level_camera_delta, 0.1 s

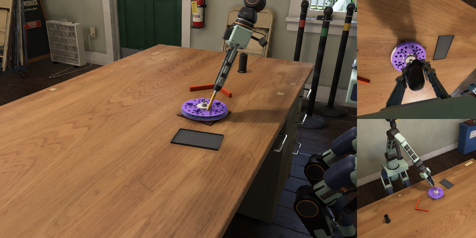R 148 373 1124, -37 90 -22, 1 -23 -97, 32. Base. Camera 509, 0 42 91, 100 -1 0

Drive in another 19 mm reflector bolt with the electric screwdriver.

R503501502499500498468 B500500500
